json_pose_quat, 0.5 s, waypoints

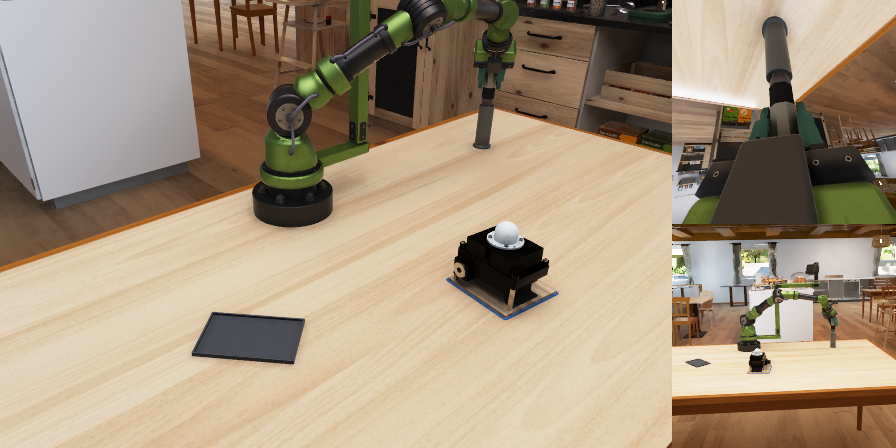R 36 620 173, -33 43 -84, -79 -62 -1, 35. Camera 875 -647 553, -66 58 -48, 66 75 0
{"arm": {"position": [0.036, 0.620, 0.173], "rotation": [0.129, -0.864, 0.418, 0.251], "gripper": 0.035}}

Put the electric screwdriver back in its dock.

{"arm": {"position": [0.036, 0.621, 0.172], "rotation": [0.129, -0.864, 0.418, 0.250], "gripper": 0.050}}
